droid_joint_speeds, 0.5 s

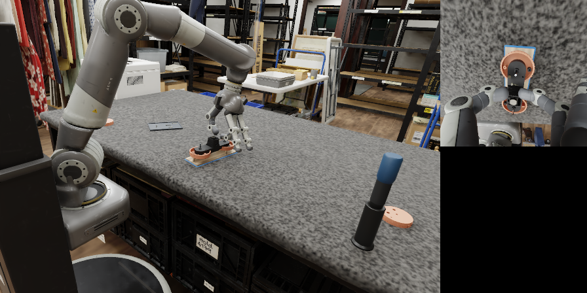R joints 37 15 20 96 -29 96 53, 507 -142 73, -14 15 -98, -17 -98 -12, 16, tips 0 -21 158, 30 125 157, 0 19 160, -30 125 157. Torso joints 453. Base. Camera -236 -680 427, 75 53 -40, 60 -80 7

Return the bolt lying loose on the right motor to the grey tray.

[0.00, 0.01, 0.00, 0.03, 0.02, -0.06, 0.02, 0.89, 0.000, 0.000, 0.000, 0.000, 0.000, 0.000, 0.000, 0.000, 0.000, 0.000, 0.000, 0.000, 0.000, 0.000, 0.000, 0.000]
